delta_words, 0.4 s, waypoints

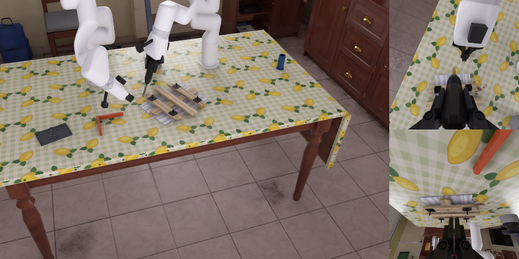R -285 1070 1475, 52 78 35, -58 2 82, 2. L -172 915 1508, -28 94 -20, -65 -3 76, 31. Camera 1961, 2 65 76, 100 -3 0

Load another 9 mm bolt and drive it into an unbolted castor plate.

R right 22 away 13 tipaway 2 cw 1 close 2 L up 1 tipaway 0 close 31
